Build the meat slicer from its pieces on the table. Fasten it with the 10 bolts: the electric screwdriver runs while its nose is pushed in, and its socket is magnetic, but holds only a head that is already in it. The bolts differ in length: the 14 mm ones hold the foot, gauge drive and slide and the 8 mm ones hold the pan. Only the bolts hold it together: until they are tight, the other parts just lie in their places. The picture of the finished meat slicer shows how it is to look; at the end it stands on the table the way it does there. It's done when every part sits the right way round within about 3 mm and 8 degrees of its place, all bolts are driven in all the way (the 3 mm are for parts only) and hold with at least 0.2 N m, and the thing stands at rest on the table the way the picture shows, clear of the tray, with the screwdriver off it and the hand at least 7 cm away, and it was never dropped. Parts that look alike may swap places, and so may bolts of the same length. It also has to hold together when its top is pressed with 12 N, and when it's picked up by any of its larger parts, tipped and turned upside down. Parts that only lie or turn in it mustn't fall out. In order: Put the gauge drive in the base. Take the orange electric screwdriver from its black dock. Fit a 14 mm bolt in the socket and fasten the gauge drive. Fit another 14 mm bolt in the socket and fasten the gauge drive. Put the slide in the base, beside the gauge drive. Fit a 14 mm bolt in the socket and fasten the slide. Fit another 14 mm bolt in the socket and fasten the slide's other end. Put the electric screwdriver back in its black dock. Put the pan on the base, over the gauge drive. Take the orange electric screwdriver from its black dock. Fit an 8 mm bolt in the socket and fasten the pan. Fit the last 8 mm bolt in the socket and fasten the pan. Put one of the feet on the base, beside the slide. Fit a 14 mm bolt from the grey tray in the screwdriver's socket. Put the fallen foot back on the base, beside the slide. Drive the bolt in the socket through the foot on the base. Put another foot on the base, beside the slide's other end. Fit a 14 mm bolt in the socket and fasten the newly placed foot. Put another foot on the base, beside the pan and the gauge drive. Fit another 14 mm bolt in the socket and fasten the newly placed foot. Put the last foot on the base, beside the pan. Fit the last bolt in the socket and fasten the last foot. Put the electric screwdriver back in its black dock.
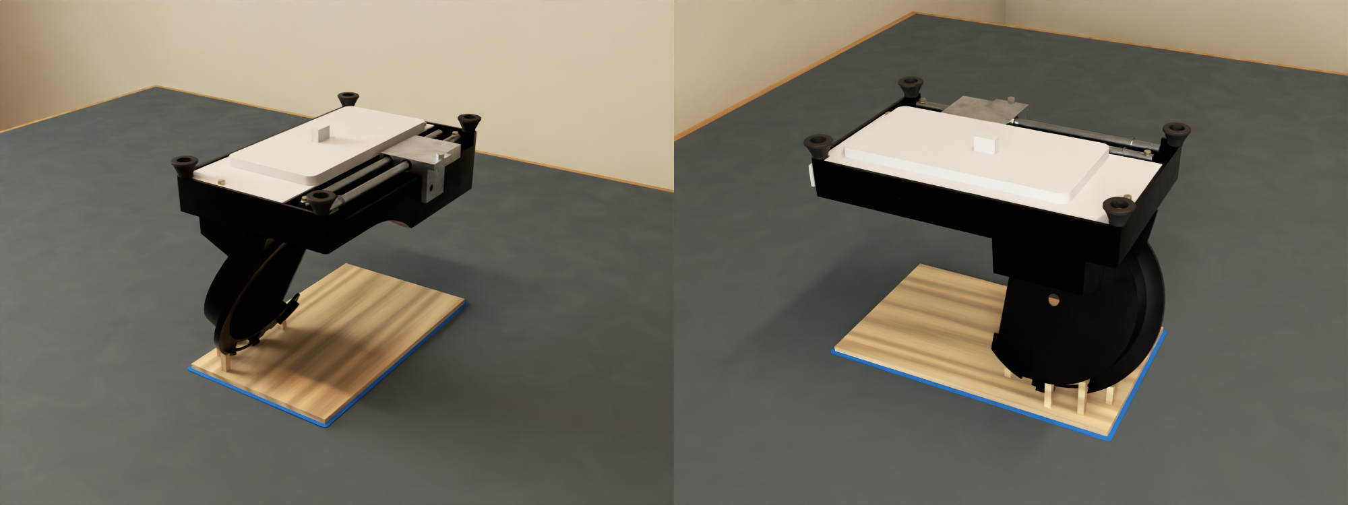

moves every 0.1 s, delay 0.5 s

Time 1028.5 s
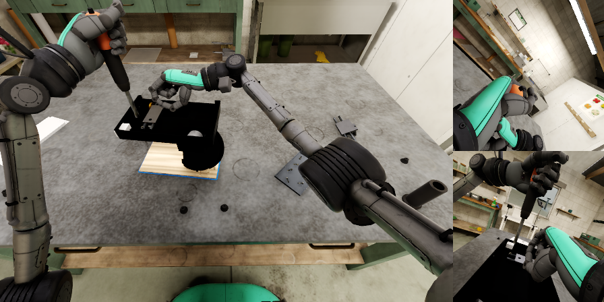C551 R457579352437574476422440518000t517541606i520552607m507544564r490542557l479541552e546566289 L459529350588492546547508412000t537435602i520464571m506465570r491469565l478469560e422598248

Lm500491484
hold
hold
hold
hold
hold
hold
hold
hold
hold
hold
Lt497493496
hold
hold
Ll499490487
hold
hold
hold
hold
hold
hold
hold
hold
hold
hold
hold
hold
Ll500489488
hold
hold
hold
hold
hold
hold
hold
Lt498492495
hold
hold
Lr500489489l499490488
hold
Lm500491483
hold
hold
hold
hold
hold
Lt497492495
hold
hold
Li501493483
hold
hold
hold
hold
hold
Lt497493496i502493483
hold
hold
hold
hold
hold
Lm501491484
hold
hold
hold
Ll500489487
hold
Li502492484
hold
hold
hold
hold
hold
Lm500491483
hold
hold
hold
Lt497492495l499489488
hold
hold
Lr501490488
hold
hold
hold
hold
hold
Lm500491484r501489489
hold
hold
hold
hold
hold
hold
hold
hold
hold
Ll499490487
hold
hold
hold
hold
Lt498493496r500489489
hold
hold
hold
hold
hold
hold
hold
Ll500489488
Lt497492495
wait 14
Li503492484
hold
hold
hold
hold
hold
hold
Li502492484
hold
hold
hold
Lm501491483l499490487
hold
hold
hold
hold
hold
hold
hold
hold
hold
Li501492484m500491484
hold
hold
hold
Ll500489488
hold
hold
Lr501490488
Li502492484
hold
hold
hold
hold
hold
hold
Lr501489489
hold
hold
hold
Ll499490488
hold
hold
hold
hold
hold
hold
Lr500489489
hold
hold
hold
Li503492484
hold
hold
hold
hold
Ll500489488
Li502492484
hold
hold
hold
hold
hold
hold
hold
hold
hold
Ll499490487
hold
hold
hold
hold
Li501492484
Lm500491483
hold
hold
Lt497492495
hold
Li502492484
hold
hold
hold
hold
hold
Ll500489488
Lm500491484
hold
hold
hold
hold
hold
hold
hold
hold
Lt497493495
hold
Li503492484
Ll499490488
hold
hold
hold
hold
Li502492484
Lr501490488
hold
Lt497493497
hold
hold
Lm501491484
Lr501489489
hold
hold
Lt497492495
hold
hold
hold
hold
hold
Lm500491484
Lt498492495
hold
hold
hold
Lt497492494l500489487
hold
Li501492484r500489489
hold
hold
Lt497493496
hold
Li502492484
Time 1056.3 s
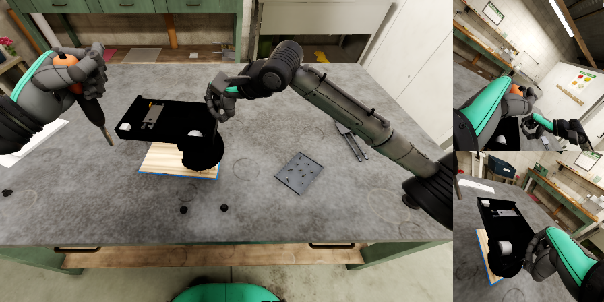C551 R497580341481598502449488585000t517541606i520552607m507544565r490542557l479541552e588566281 L459539320596507528525527407000t536434601i520464571m506465570r491469565l478469561e413598221

R548499487498507499500m500500506r500499504l500498505 L528531476508514515500
R547500488498506499500m500499504r500499503l500499503 L528532476508513515500
R545504488499505499500m500500502r500500502 L528533475508513516500t497492495
R539511490499505500500r500500502 L527532476509513516500
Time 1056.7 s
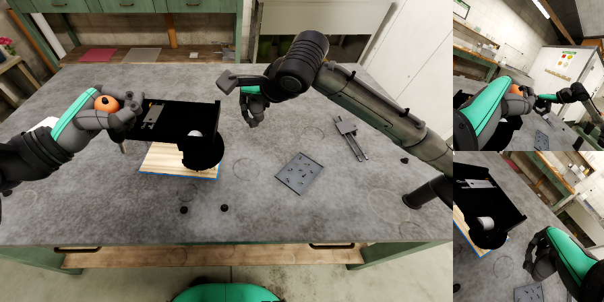C551 R520579335499600500477500597000t518540606i519553607m507544568r490541560l478541554e599561277 L472555308596527510497543410000t536434601i520464571m506465570r491469565l478469561e414598211

R532521492499506500500 L526532476509514515500
R523532494499506500500 L527532478508513515500m500491484
R517540495499506499500 L528532478508513515500
R515544495499506499500 L529531477508513515500i503492484
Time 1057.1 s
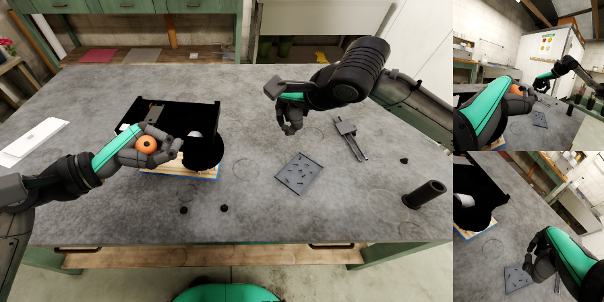C551 R538580331500600499485501599000t517538606i519556607m506543574r490540565l478539559e609559267 L483569299590544497473549417000t537435602i520464571m506465570r491469565l478469561e414597208

R515545496499506500500t500499500 L529531475509513515500
R515544496499506500500e504501488 L529530475509513515500
R514543496500506500500 L528531475509512515500e506506511
R513541496500505500500 L528532476509512515500l499490487
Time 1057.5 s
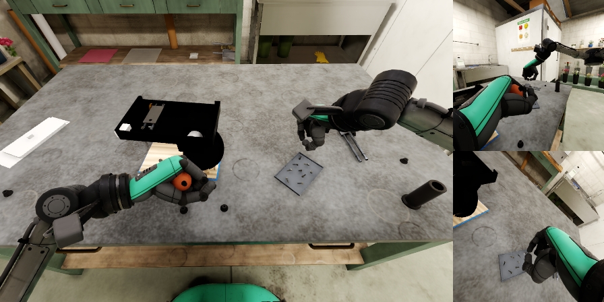C551 R550591327500600498494502600000t517538606i519556607m506544574r490540566l479539559e619555253 L494584288577563487447550432000t537435602i520464571m505465570r491469565l478469561e411596207

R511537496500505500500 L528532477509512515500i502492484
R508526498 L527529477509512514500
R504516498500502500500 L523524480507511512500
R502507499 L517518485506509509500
